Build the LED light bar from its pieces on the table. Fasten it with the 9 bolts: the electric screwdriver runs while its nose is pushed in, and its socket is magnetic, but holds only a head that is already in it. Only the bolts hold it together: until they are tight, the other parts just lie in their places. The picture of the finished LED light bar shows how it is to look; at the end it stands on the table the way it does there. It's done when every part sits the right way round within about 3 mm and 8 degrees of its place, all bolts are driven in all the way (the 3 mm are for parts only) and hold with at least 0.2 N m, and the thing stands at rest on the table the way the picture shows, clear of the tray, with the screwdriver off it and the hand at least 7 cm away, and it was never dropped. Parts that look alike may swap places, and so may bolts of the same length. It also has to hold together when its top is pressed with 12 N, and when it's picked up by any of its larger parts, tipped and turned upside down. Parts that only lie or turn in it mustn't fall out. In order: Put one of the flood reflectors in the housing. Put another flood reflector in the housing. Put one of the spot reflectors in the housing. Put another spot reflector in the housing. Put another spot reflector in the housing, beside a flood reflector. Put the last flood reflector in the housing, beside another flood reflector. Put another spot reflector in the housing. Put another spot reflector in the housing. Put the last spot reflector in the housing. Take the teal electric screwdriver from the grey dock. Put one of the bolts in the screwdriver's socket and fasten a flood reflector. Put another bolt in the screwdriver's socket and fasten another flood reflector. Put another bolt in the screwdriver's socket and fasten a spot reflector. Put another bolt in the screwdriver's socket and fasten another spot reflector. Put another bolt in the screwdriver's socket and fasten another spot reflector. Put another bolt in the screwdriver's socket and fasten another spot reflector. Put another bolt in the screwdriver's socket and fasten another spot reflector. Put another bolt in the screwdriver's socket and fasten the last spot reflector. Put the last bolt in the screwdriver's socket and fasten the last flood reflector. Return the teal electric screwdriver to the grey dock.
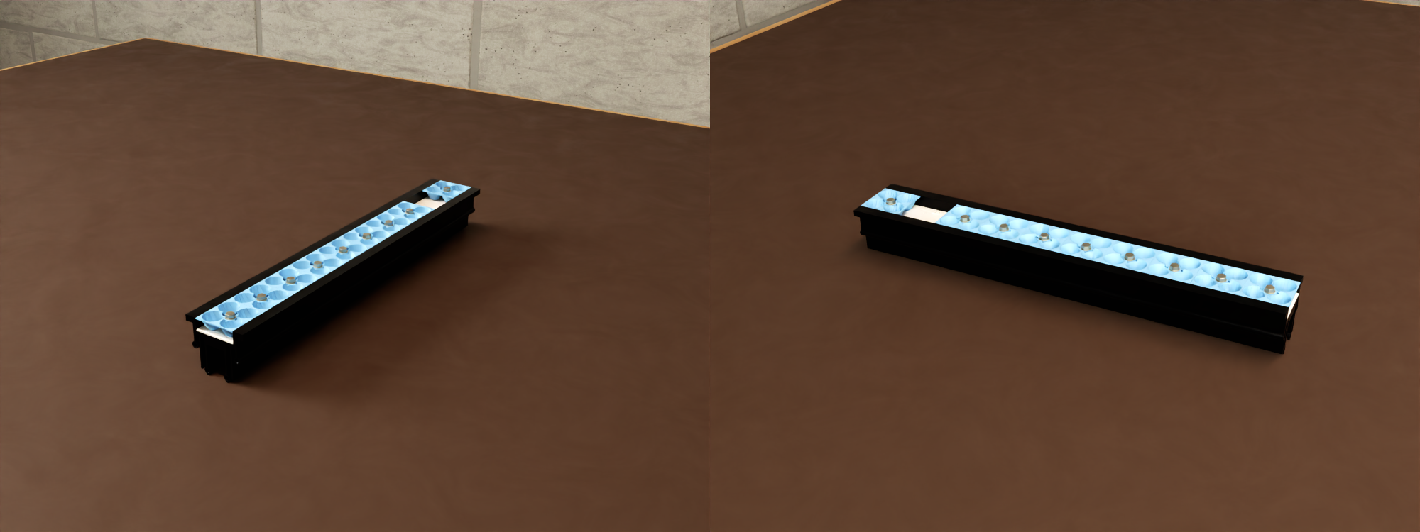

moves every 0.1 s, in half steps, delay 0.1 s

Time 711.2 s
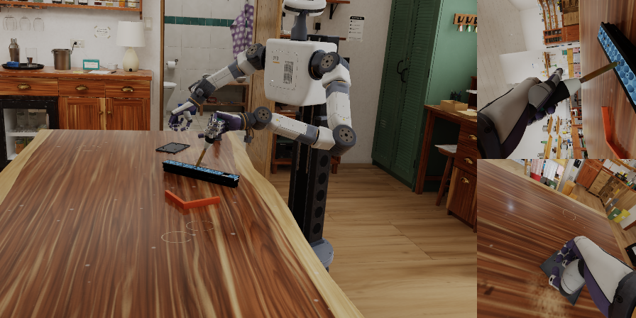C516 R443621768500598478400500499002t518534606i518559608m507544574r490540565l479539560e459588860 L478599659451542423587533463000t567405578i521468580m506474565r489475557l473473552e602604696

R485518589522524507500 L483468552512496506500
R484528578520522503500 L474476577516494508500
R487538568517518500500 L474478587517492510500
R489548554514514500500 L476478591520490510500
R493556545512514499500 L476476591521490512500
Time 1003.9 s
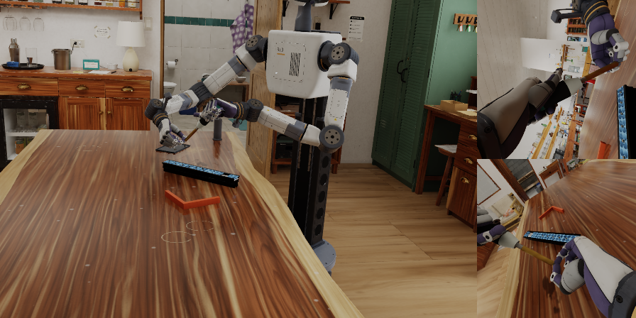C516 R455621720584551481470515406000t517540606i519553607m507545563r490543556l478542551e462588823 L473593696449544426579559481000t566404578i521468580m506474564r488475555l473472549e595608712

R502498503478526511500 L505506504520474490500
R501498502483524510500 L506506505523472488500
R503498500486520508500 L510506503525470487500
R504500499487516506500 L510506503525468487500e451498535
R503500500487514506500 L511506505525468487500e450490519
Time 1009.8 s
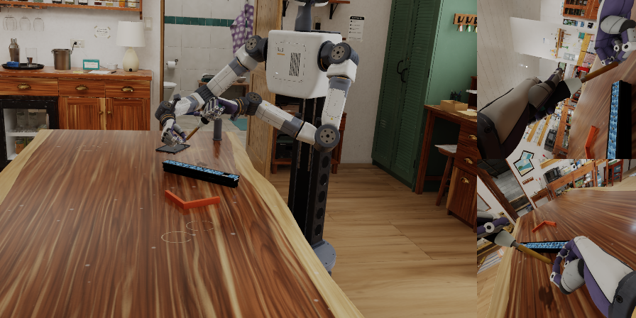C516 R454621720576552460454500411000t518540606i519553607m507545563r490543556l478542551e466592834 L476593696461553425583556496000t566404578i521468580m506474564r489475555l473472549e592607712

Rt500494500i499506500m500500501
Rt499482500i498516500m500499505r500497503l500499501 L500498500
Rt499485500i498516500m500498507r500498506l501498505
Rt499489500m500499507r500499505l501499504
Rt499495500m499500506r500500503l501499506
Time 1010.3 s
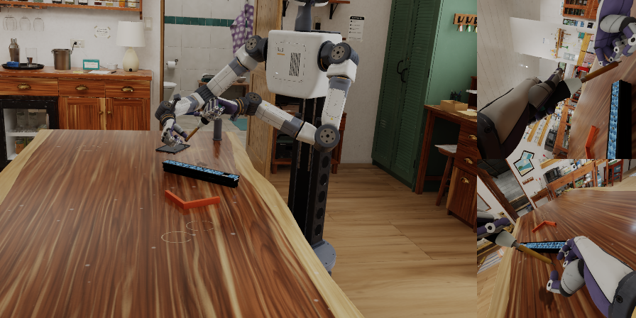C516 R454621720576552460454500411017t517524606i517569607m507543569r490540560l478540554e466592834 L476593696461553425583556496000t566404578i521468580m506474564r489475555l473472549e592607712

Rr500500502
Rt500499500m500500503r500500502l500499504
Rr500500502l500500502
Rm500500501r500500502
Rr500500502 L503496500
Rr500500502 L504492499
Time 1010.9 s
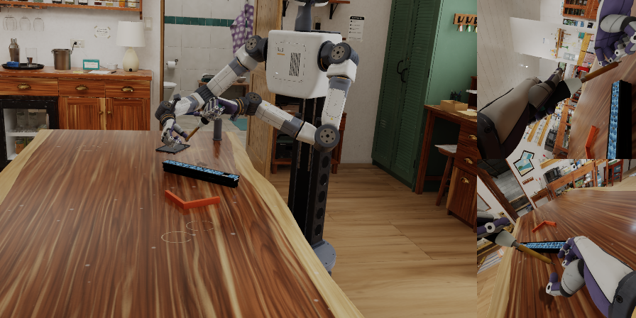C516 R454621720576552460454500411021t517522606i517572607m506543574r490541564l478539559e466592834 L476593696461553425583556496000t566404578i521468580m506474564r489475555l473472549e591607712

L510488497
R504500495501500502500 L514482492
R516498471502506503500 L517474483499500496500
R529494445505512507500 L515470470495502486500e501474453
R540494422507516510500 L508470445486506473500
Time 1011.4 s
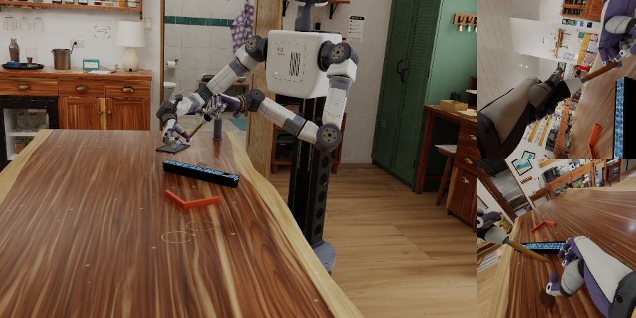C516 R456621716574554459451501413021t517522606i517572607m506543574r490541566l478539559e466592833 L479589693462553424584554495000t566404578i521468580m506474564r489475555l473472549e593606710

R545496409509518513500 L501474423479510461500
R551498402509520513500 L498486408475512454500
R550498405506520513500 L499498410474512453500
R553500408506520513500 L500504414472512454500
R549508414508520511500 L500506424474512457500
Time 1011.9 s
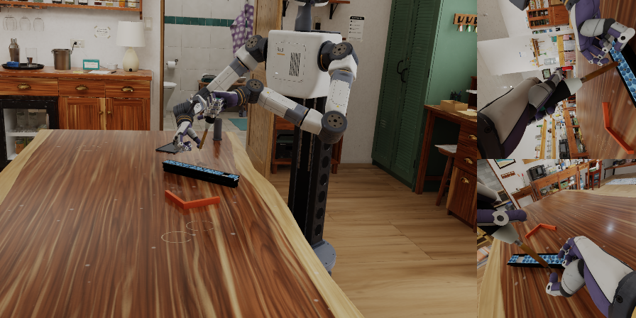C516 R468621693561564453438501422021t517522606i517572607m506543574r490541566l478539559e467593819 L479586672474548416596517480000t566404578i521468580m506474564r489475555l473472549e592591690

R539524428507516510500 L501520440481510467500
R529540447506512508500 L503530456485508476500
R520540469503508505500 L500530476491504484500
R512526482502506503500 L498518487495502493500
R505512494 L496510498499502498500
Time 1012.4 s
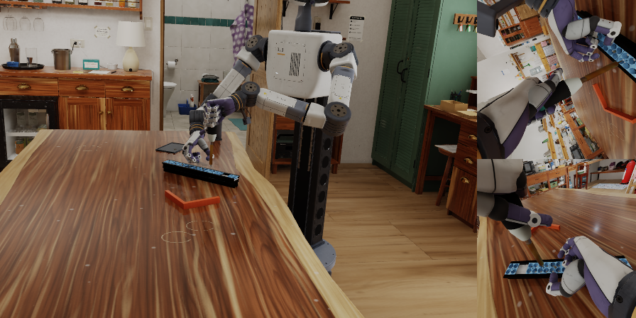C516 R476628678551570450430501429021t517522606i517572607m506543574r490541566l478539559e477598803 L480591660479540411596490473000t566404578i521468580m506474564r489475555l473472549e592581682

hold
hold
hold
R500500500
hold
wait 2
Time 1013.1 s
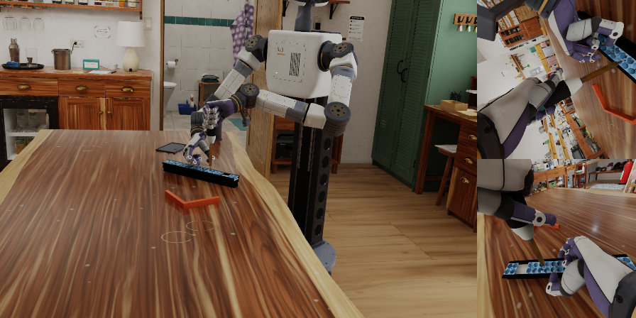C516 R477629677550570450429501430021t517522606i517572607m506543574r490541566l478539559e478599802 L479592659478540411595490472000t566404578i521468580m506474564r489475555l473472549e592581682

hold
hold
hold
hold
hold
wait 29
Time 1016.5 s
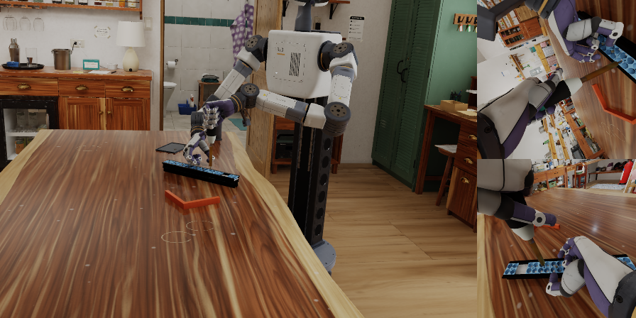C516 R477629677550570450429501430021t517522606i517572607m506543574r490541566l478539559e478599802 L479592659478540411595490472000t566404578i521468580m506474564r489475555l473472549e592581682

hold
hold
hold
hold
hold
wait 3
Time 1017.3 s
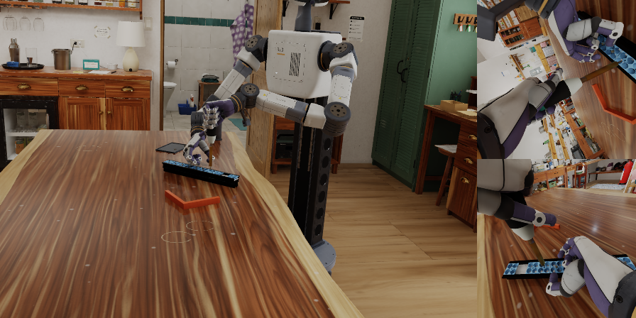C516 R477629677550570450429501430021t517522606i517572607m506543574r490541566l478539559e478599802 L479592659478540411595490472000t566404578i521468580m506474564r489475555l473472549e592581682

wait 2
L502502499
L503506498
L503508498
L501506502
L500504503
L500504503
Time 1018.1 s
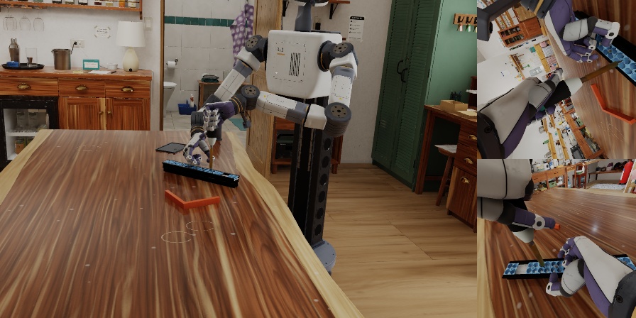C516 R477629677550570450429501430021t517522606i517572607m506543574r490541566l478539559e478599802 L480593659478540411595490472000t566404578i521468580m506474564r489475555l473472549e593582682

hold
L501502502
L502502499
hold
L500502497
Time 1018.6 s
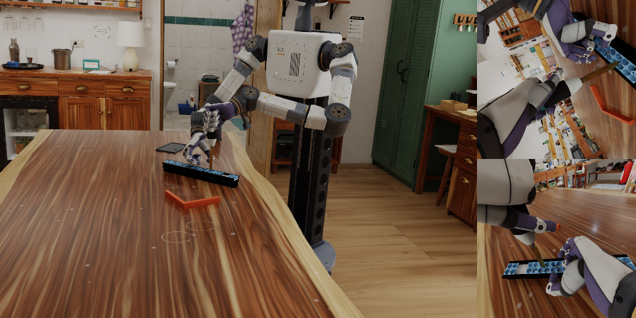C516 R477629677550570450429501430021t517522606i517572607m506543574r490541566l478539559e478599802 L480595659478540411595490472000t566404578i521468580m506474564r489475555l473472549e593583682

hold
L498502501
L498500504
L499502506
L502502503
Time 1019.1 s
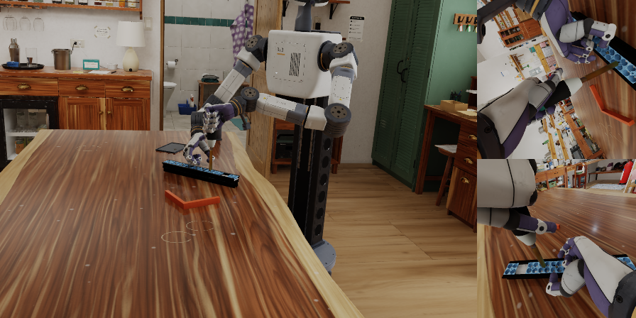C516 R477629677550570450429501430021t517522606i517572607m506543574r490541566l478539559e478599802 L479595659478540411595490472000t566404578i521468580m506474564r489475555l473472549e593583682

L504502502
L503502498
L502502496
L499502496
L498502497
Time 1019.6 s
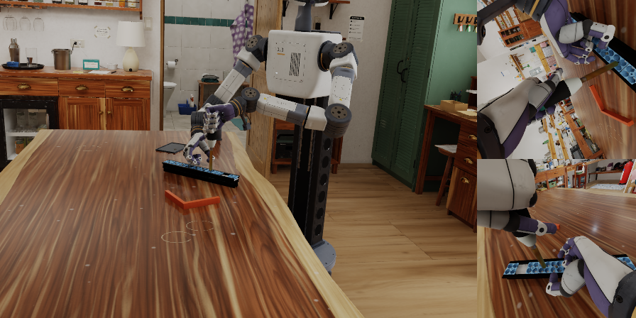C516 R477629677550570450429501430021t517522606i517572607m506543574r490541566l478539559e478599802 L480596659478540411595490472000t566404578i521468580m506474564r489475555l473472549e593583683

L496500501
L498500504
L499500506
L503500505
hold
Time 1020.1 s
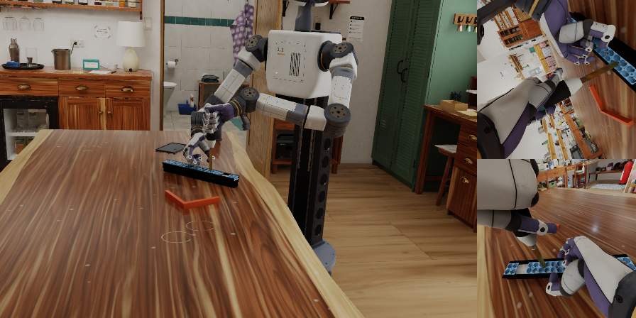C516 R477629677550570450429501430021t517522606i517572607m506543574r490541566l478539559e478599802 L479596659478540411595490472000t566404578i521468580m506474564r489475555l473472549e592583683

L500500500
hold
hold
hold
hold
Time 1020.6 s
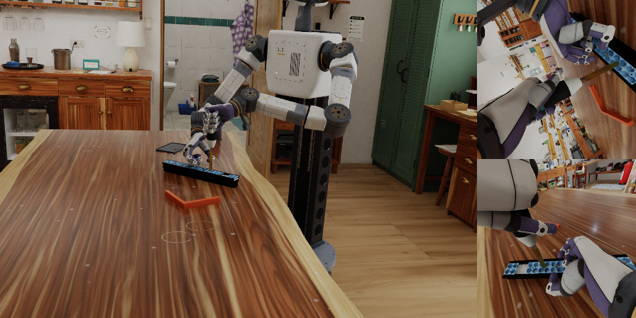C516 R477629677550570450429501430021t517522606i517572607m506543574r490541566l478539559e478599802 L480596659478540411595490472000t566404578i521468580m506474564r489475555l473472549e593583683

hold
Le493548542
hold
L500500500
hold
hold
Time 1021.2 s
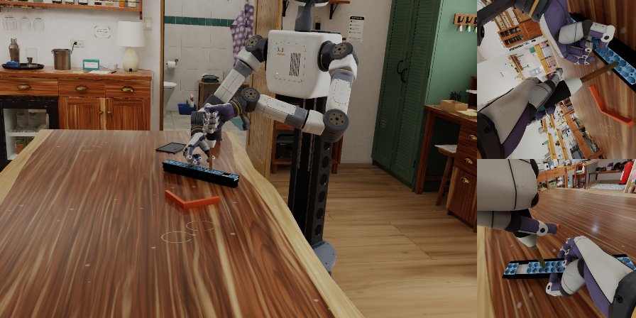C516 R477629677550570450429500430021t517522606i517572607m506543574r490541566l478539559e478599802 L479596659478540411595490472000t566404578i521468580m506474564r489475555l473472549e592589688

hold
hold
hold
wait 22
L500500503
L501500504
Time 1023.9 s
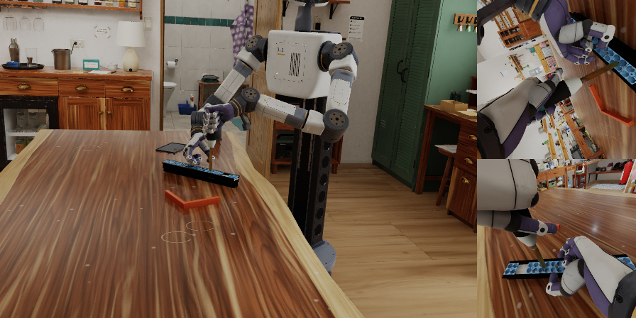C516 R477629677550570450429501430021t517522606i517572607m506543574r490541566l478539559e478599802 L479596659478540411595490472000t566404578i521468580m506474564r489475555l473472549e592589688

hold
L501500502
L500500497
L498500494
L497500495
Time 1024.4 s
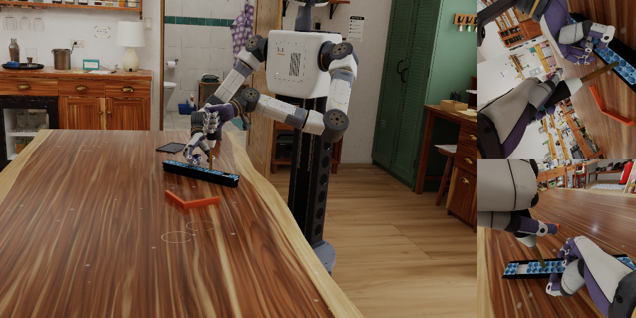C516 R477629677550570450429501430021t517522606i517572607m506543574r490541566l478539559e478599802 L479596659478540411595490472000t566404578i521468580m506474564r489475555l473472549e592589688

L494498499
L495498503
L500498507
L505498507
L507500503
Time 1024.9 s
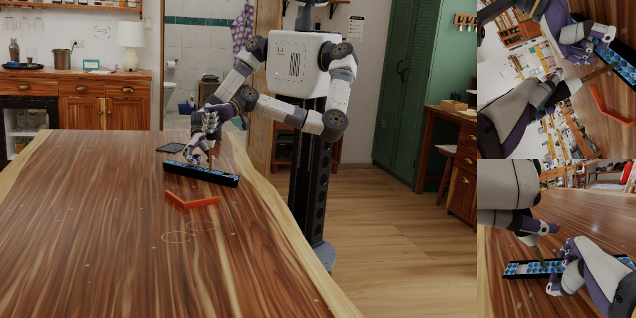C516 R477629677550570450429501430021t517522606i517572607m506543574r490541566l478539559e478599802 L479596660478540411595489472000t566404578i521468580m506474564r489475555l473472549e591589688

L504500499
L501500494
L498500494
L495500496
L493500500
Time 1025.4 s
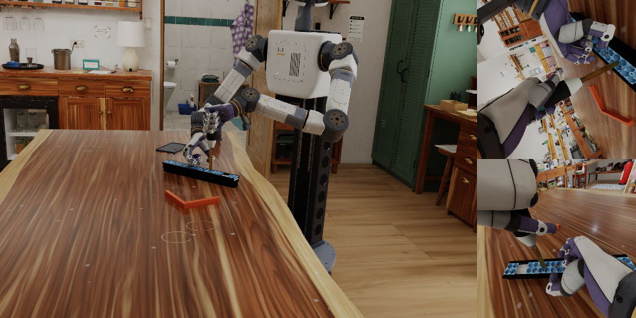C516 R477629677550570450429501430021t517522606i517572607m506543574r490541566l478539559e478599802 L479596659478540411595490472000t566404578i521468580m506474564r489475555l473472549e592589688

L495500506
L500500507
L505500507
L507500503
L506500498
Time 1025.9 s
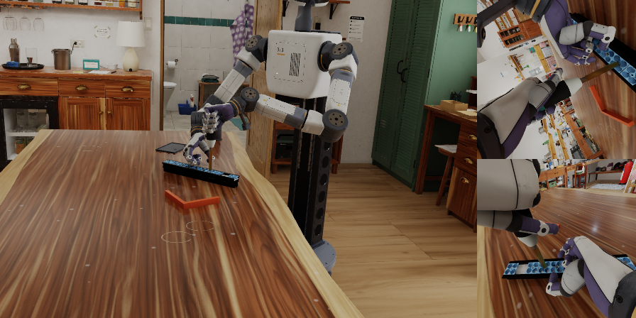C516 R477629677550570450429501430021t517522606i517572607m506543574r490541566l478539559e478599802 L479596660478539411595489472000t566404578i521468580m506474564r489475555l473472549e592589688

L504500495
L498500494
L497500495
L496498501
L498498504
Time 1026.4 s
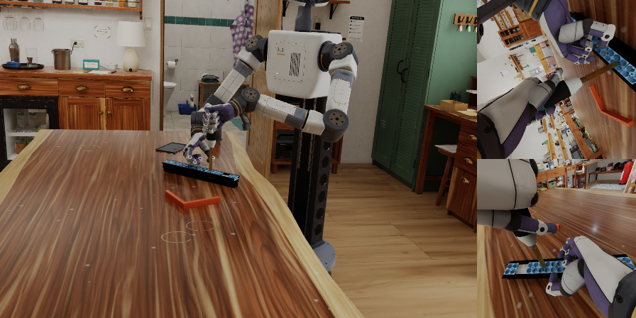C516 R477629677550570450429501430021t517522606i517572607m506543574r490541566l478539559e478599802 L479596659478540411595490472000t566404578i521468580m506474564r489475555l473472549e592589688

hold
hold
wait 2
Le495526528
hold
hold
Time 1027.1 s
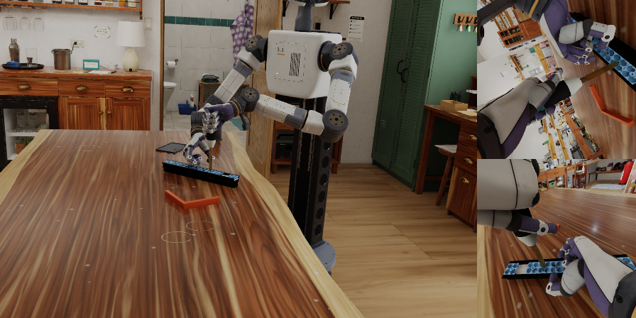C516 R477629677550570450429501430021t517522606i517572607m506543574r490541566l478539559e478599802 L479596659478540411595490472000t566404578i521468580m506474564r489475555l473472549e591592691

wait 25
L500502500
L500504500
L500506500
L500508500
hold
L499508498
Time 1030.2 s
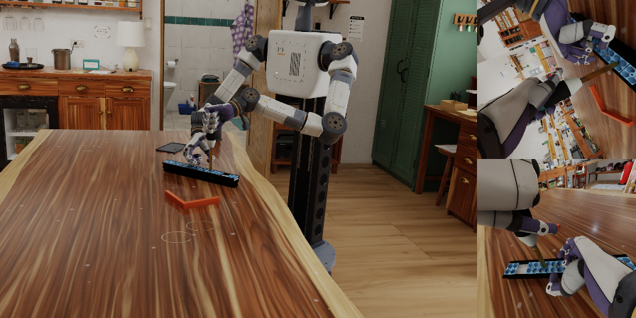C516 R477629677550570450429500430021t517522606i517572607m506543574r490541566l478539559e478599802 L479596659478540411595490472000t566404578i521468580m506474564r489475555l473472549e591592691

hold
L499508498
hold
hold
hold
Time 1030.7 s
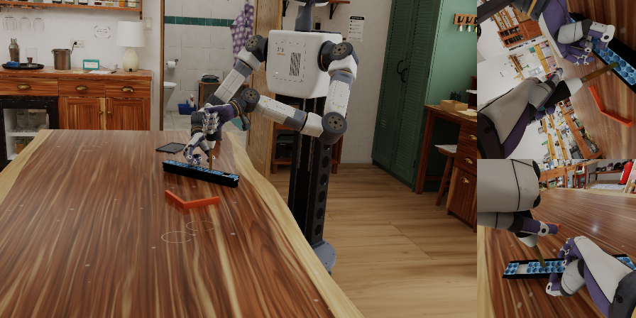C516 R477629677550570450429500430021t517522606i517572607m506543574r490541566l478539559e478599802 L479596659478540411595490472000t566404578i521468580m506474564r488475555l473472549e591592691

L502508499
hold
L500508500
hold
L499508498
